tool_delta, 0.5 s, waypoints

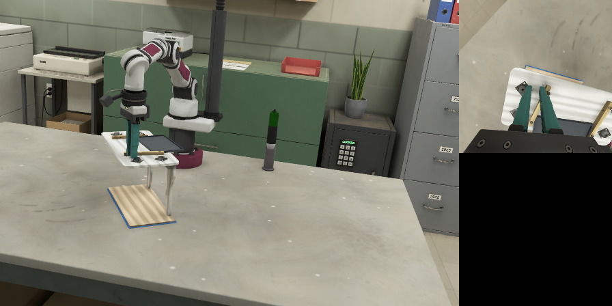R -227 462 1306, 0 100 0, -58 -1 81, 16. Camera 669, 3 32 95, 100 -9 0

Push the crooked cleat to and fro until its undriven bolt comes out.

R501503500499500498512
